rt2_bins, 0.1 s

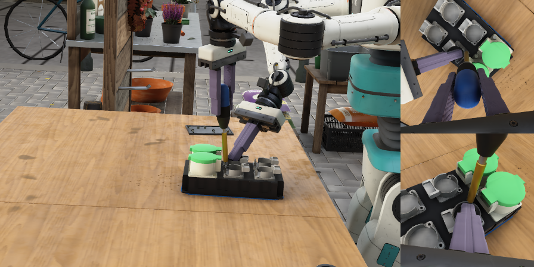R 427 125 827, 41 61 -68, 83 -56 0, 0. L 463 157 968, -4 -13 -99, 57 81 -13, 36. Base. Camera 337 1789 1363, 10 -96 -27, -99 -12 6

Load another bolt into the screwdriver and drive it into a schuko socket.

0 128 128 128 128 128 128 255 128 128 129 128 128 128 203 128 128 128
